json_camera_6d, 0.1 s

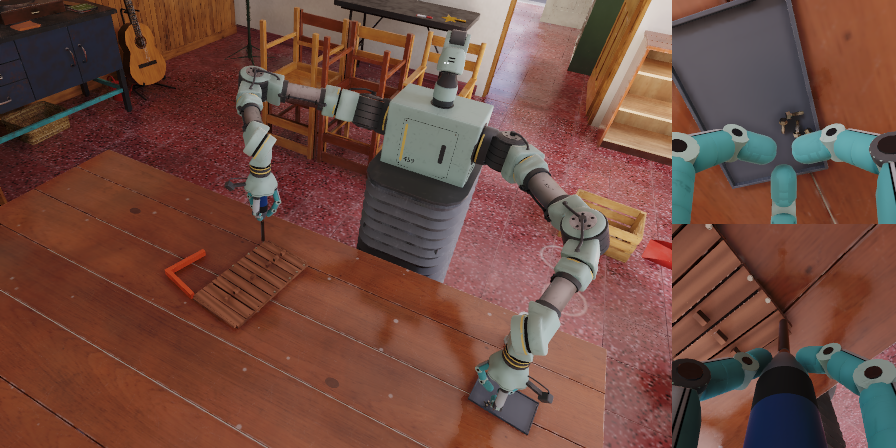R -225 -33 1361, -8 76 65, 20 -62 76, 21, tips 0 -18 146, 17 9 146, -17 8 146. L 378 408 1069, -8 76 64, -35 58 -74, 14, tips 0 15 133, 13 -7 133, -13 -8 132. Base. Camera 997, 8 -77 -64
{"right": {"position": [-0.225, -0.033, 1.361], "rotation": [-0.976, -0.192, 0.101, 0.201, -0.622, 0.757], "gripper": 0.021, "thumb": [0.000, -0.018, 0.146], "index": [0.017, 0.009, 0.146], "middle": [-0.017, 0.008, 0.146]}, "left": {"position": [0.378, 0.408, 1.069], "rotation": [0.935, 0.280, -0.217, -0.346, 0.582, -0.736], "gripper": 0.014, "thumb": [0.000, 0.015, 0.133], "index": [0.013, -0.007, 0.133], "middle": [-0.013, -0.008, 0.132]}, "base": [0.000, 0.000, 0.000]}

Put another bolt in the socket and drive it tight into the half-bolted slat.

{"right": {"position": [-0.226, -0.032, 1.361], "rotation": [-0.976, -0.191, 0.100, 0.200, -0.622, 0.757], "gripper": 0.006, "thumb": [-0.002, 0.000, 0.136], "index": [-0.011, -0.005, 0.126], "middle": [0.012, -0.006, 0.126]}, "left": {"position": [0.378, 0.408, 1.069], "rotation": [0.935, 0.280, -0.217, -0.346, 0.582, -0.736], "gripper": 0.014, "thumb": [0.000, 0.015, 0.133], "index": [0.013, -0.008, 0.132], "middle": [-0.013, -0.008, 0.132]}, "base": [0.000, 0.000, 0.000]}
